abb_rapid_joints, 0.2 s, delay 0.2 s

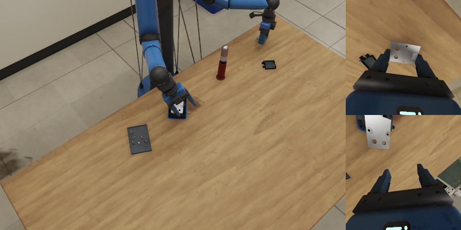R joints 29 4 107 29 -100 -1, 484 -323 175, 36 34 -87, 27 86 44, 72. L joints 37 -9 106 3 -96 -15, 330 390 63, 5 -4 -100, -37 93 -6, 68. Torso joints 742. Base. Camera 1140 -924 1359, -45 37 -81, 63 77 -1
T_ROB_R: MoveAbsJ [29.3,4.1,107.5,28.6,-100.5,-0.7], vmax, fine, tool0;
T_ROB_R: g_MoveTo 72.0;
T_ROB_L: MoveAbsJ [37.4,-8.9,106.2,3.5,-96.2,-15.1], vmax, fine, tool0;
T_ROB_L: g_MoveTo 68.5;
Set_torso [742.3];
Set_base [0.0,0.0,0.0];

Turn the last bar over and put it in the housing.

T_ROB_R: MoveAbsJ [27.1,0.9,105.8,50.3,-101.1,14.4], vmax, fine, tool0;
T_ROB_R: g_MoveTo 65.9;
T_ROB_L: MoveAbsJ [32.8,-7.3,108.1,18.8,-97.4,-20.6], vmax, fine, tool0;
T_ROB_L: g_MoveTo 58.5;
